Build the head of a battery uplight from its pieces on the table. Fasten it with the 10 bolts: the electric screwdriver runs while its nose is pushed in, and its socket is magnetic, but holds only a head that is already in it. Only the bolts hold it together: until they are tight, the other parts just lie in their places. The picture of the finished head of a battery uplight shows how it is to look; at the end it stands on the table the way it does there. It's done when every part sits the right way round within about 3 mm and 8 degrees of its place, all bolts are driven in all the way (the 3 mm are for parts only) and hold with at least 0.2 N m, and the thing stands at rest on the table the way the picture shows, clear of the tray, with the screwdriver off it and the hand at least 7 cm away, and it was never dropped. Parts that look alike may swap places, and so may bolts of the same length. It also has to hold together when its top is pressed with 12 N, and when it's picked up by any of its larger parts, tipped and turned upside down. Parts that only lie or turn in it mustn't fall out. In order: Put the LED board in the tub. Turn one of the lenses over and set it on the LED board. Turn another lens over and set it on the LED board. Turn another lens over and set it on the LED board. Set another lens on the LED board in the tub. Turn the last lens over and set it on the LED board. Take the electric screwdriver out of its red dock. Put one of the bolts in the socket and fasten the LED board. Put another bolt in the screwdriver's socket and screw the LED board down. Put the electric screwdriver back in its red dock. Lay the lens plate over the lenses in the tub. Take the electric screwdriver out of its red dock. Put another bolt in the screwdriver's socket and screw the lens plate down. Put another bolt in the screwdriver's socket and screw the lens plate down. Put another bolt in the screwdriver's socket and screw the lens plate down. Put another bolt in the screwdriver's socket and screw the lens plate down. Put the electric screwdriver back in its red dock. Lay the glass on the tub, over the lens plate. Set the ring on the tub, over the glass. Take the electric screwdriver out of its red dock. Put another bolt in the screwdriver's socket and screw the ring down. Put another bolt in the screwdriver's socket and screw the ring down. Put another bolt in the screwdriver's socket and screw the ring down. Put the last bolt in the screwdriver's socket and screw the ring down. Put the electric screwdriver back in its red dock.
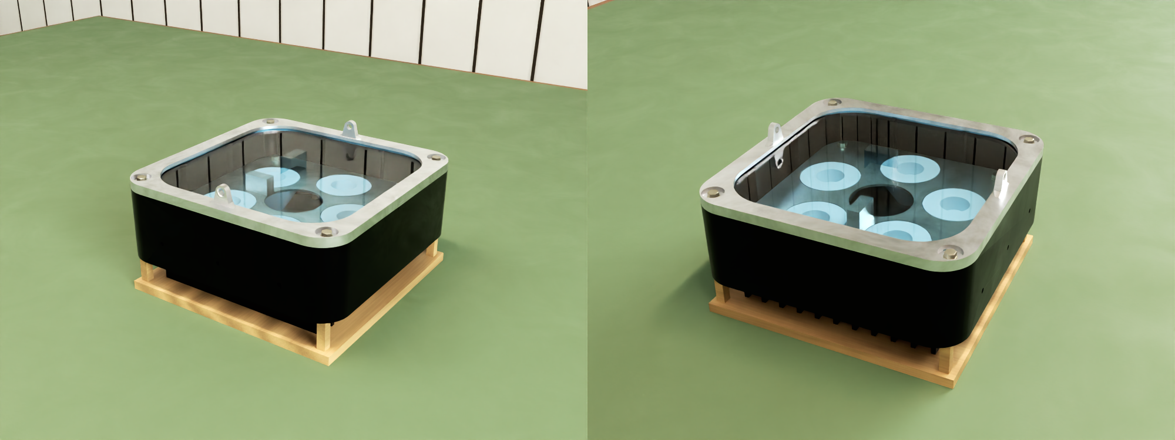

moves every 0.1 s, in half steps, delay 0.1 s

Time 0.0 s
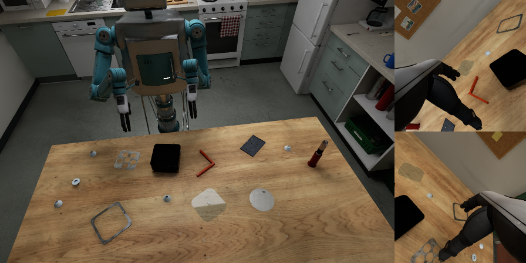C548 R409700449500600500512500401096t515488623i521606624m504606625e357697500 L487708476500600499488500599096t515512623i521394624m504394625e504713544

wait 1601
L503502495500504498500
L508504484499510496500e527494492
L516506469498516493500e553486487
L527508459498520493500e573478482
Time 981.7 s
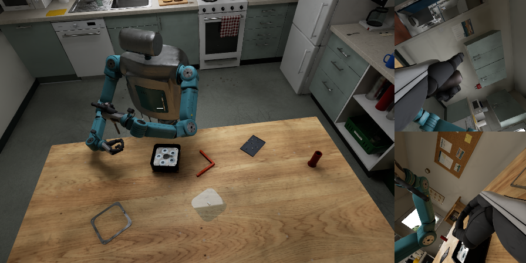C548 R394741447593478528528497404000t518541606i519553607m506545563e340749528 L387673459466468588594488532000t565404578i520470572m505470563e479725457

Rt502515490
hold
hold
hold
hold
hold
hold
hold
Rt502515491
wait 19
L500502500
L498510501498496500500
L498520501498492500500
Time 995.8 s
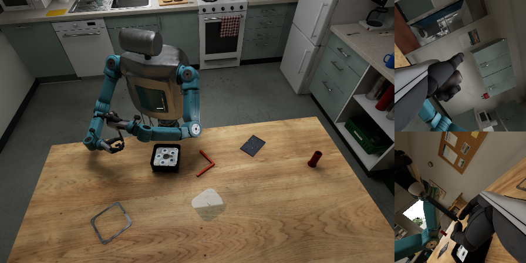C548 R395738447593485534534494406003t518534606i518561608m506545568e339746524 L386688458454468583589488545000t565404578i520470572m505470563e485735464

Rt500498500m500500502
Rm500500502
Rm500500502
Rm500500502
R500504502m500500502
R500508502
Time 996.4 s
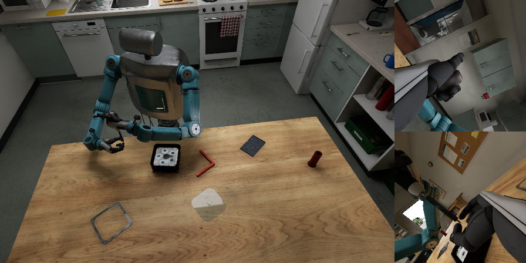C548 R395738447593485534534494406006t518532606i518562608m506544572e339746524 L386688459454468583589488545000t565404578i520470572m505470563e485735464

R500512500m500500502
R500514500
R500514500m500499501
R500510498
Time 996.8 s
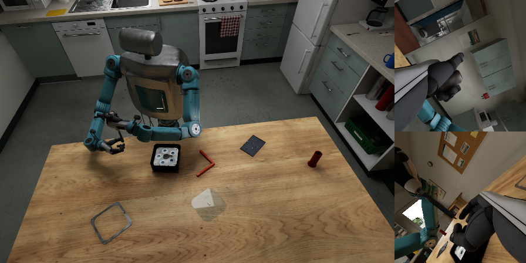C548 R395741447593485534534494406006t518532606i518562608m506544574e340747525 L386688459454468583589488545000t565404578i520470572m505470563e485735464

R500506498
hold
hold
hold
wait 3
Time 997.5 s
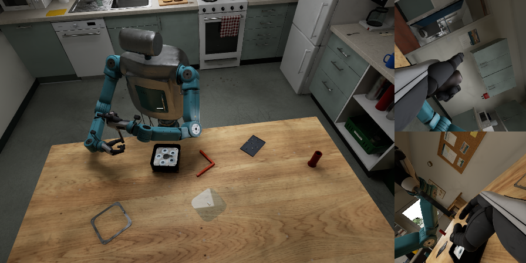C548 R395742447593485534534494406005t518532606i518562608m506543574e340747524 L386688459454468583589488545000t565404578i520470572m505470563e485735464

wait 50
L500496502
R500504502 L500488502
R500510502500500502500 L500478500
R498514501 L500466500
R491514504499502506500 L500464500
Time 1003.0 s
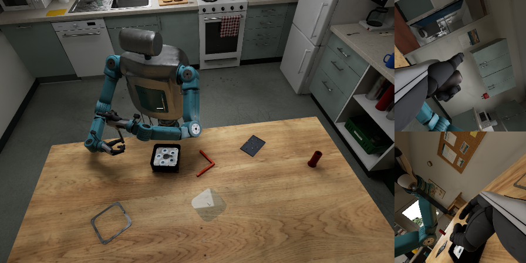C548 R395743447593486534534494406005t518532606i518562608m506543574e340747524 L386685459454468583589488545000t565404578i520470572m505470563e485734463

R475512510494506517500 L500474502
R454510517490510530500 L500488502
R436504525489512545500
R427500529487514552500e412464554
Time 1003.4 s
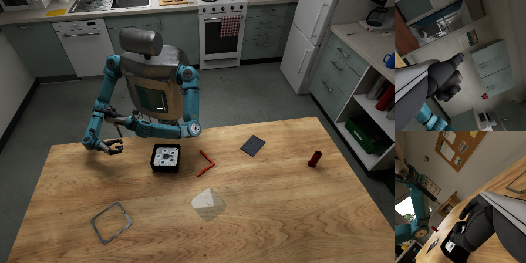C548 R389746449595499531531495405005t518532606i518562608m506543574e335746528 L386680459454468583589488545000t565404578i520470572m505470563e484731461

R422498530486516554500
R422496530488516555500
R424494530490514555500
R424494530490514555500
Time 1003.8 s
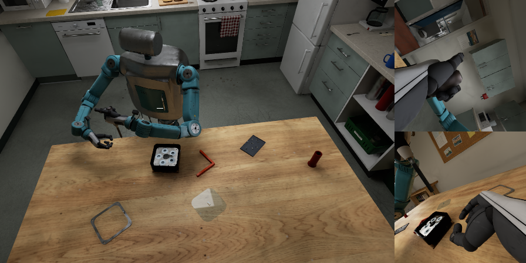C548 R373748455590540518521496402005t518532606i518562608m506543574e317737541 L386680459454468583589488545000t565404578i520470572m505470563e484731461

R425496528492514556500
R427498527494514556500
R429500527496514557500
R429500529496514557500
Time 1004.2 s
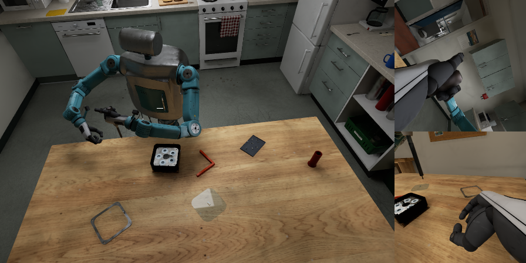C548 R355748461566574506511498401005t518532606i518562608m506543574e304724552 L386680459454468583589488545000t565404578i520470572m505470563e484731461

R429502529498514557500
R430504530500514556500
R431502526503512554500
R439502521502512550500
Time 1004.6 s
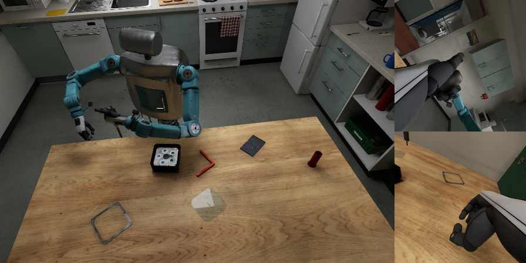C548 R339749468530595499501499400005t518532606i518562608m506543574e299713560 L386680459454468583589488545000t565404578i520470572m505470563e484731461

R455502515503508538500
R473500510502504523500
R486498505501502511500
hold
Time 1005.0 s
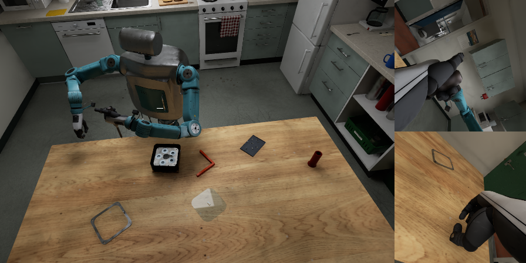C548 R327750471502600500495500400005t518532606i518562608m506543574e298710561 L386680459454468583589488545000t565404578i520470572m505470563e484731461

hold
R502502500500500500500
hold
hold
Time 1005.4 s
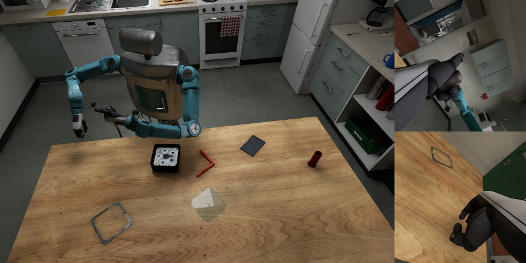C548 R327750472500600500494500400005t518532606i518562608m506543574e298710561 L386680459454468583589488545000t565404578i520470572m505470563e484731461

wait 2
B500498505
B500495514
B500491524
B501487534
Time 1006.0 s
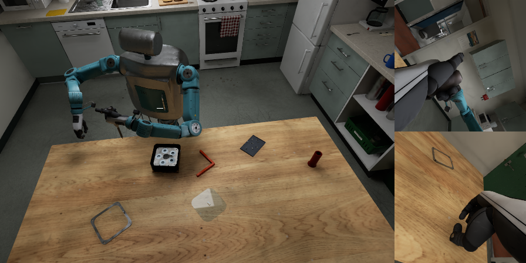C548 R328750470500600500496500400005t518532606i518562608m506543574e297710559 L387680458453468582588488546000t565404578i520470572m505470563e485731462

B501484544
B501481552
B501478559
B502475566
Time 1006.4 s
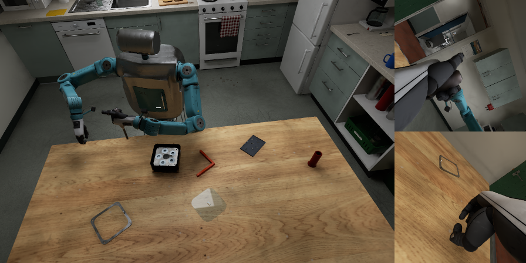C548 R334750458500600500509500400005t518532606i518562608m506543574e292710543 L394680455442468575581488557000t565404578i520470572m505470563e491731471

B502474571
B502473574
B503472576
B503472577
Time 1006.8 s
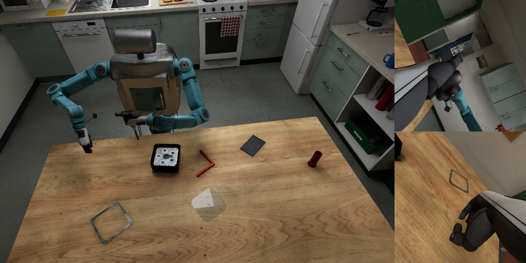C548 R347750441500600501531500405005t518532606i518562608m506543574e288710515 L407680451427468561567488574000t564404578i520470572m505470563e498731488

B502472576
B502473574
R500498500 B502474571
B502476566
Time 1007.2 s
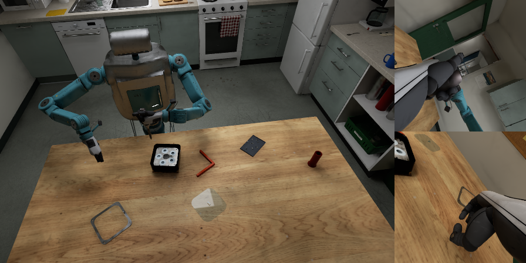C548 R366750427500600501552500415005t518532606i518562608m506543574e291710484 L422680450415468542547488587000t564404578i520470572m505470562e501731508

B502478559
B501481552
B501484544
B500487534
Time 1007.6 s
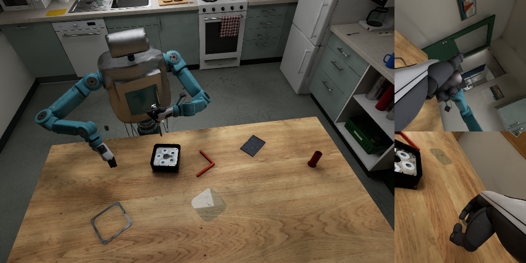C548 R383750418500600501567500426005t518532606i518562608m506543574e298710460 L433680452409468525530488595000t564404578i520471572m505470562e501731524

B500491524
B500495514
hold
hold
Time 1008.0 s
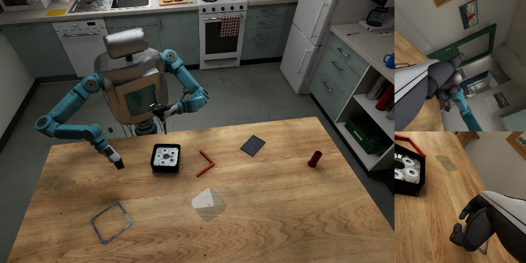C548 R390750416500600501573500432005t518532606i518562608m506543574e303710451 L438680453407468517522488597000t564404578i520471571m505470562e499731531

hold
hold
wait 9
L502504500
L506516501500498500500
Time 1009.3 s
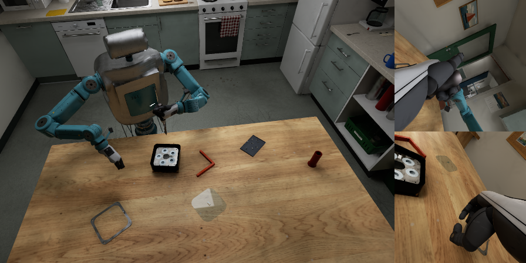C548 R390750416500600500573500432005t518532606i518562608m506543574e303710451 L438680453407468518522488597000t564404578i520471571m505470562e499731531

L513536505500494500500
L522560512500488498500
L527580515500486498500
L529588518500486500500
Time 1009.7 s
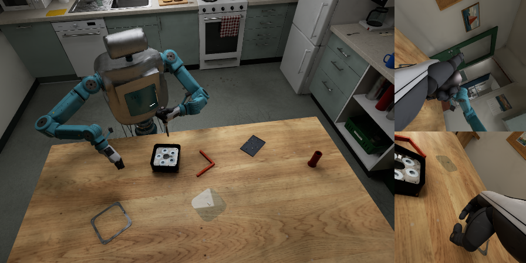C548 R390750416500600501573500432005t518532606i518562608m506543574e303710451 L441688454406468513518488598000t564404578i520471571m505470562e499736536

L525588515498488500500
L520580509498490500500
L513570505500492500500
L505558505
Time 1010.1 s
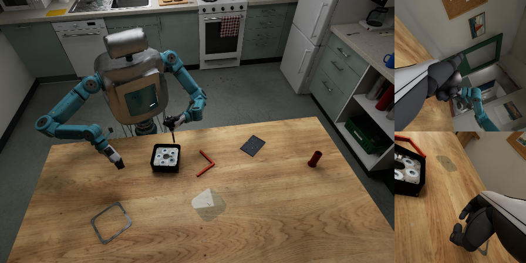C548 R390750416500600501573500432005t518532606i518562608m506543574e303710451 L446707457405468504508489599000t564404578i520471571m505470562e495745548

L501546502500500498500
L502532500
L500518500
L500508502
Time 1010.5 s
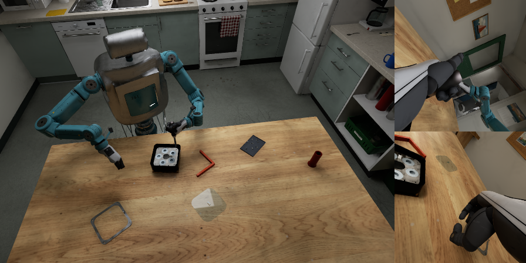C548 R390750416500600500573500432005t518532606i518562608m506543574e303710451 L447717457405468502506488599000t564404578i520471571m505470562e492749551

hold
hold
hold
hold
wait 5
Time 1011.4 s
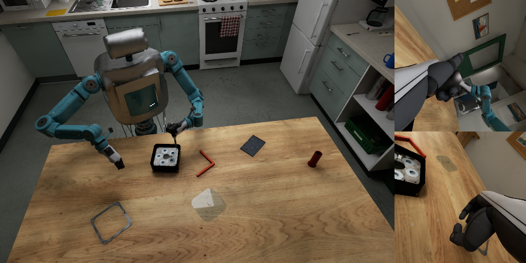C548 R390750416500600500573500432005t518532606i518562608m506543574e303710451 L447718458405468502506488599000t564404578i520471571m505470562e491749551

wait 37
L498502500
L498506500
L498510500
L500510500
L500508500
